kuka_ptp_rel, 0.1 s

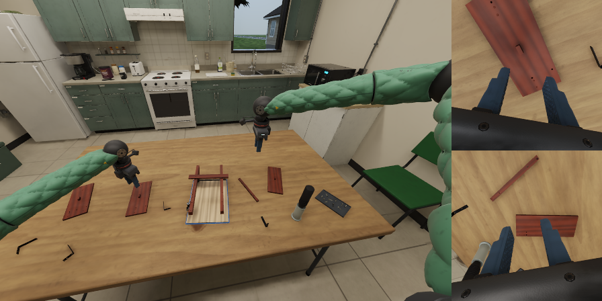R joints 115 48 -125 107 -79 70 -31, 759 -276 1043, 0 -1 -100, 99 -13 0, 35. L joints 51 54 -57 103 -111 95 6, 757 361 891, 0 0 -100, -57 -82 0, 43. Torso joints 726. Base. Camera 150 -13 1500, 79 -13 -60, -16 -99 0

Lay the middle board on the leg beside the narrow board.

R: PTP_REL {A1 0.01, A2 0.06, A3 -0.01, A4 0.04, A5 -0.03, A6 0.00, A7 -0.01}
L: PTP_REL {A1 -0.69, A2 -0.30, A3 0.52, A4 -0.71, A5 -0.37, A6 -0.19, A7 5.72}
L: GRIP(47.0)
